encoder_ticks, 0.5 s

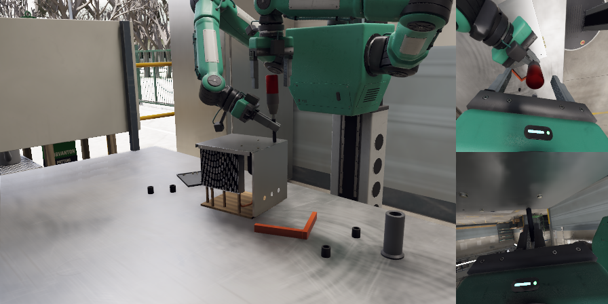R joints 120 2 -147 92 -144 -55 -131, 497 106 232, -48 73 -50, -83 -56 -3, 10. L joints 109 33 -91 109 -71 94 147, 505 98 353, -1 -1 -100, -94 33 0, 86. Torso joints 616. Camera 1343 864 438, -64 -73 -24, -75 67 -3
3411,2066,379,3094,414,1424,553,10,3292,2426,1018,3291,1237,3117,3723,86,616

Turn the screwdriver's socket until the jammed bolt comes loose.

3404,2052,376,3067,389,1385,555,0,3292,2426,1018,3291,1237,3116,3723,86,616
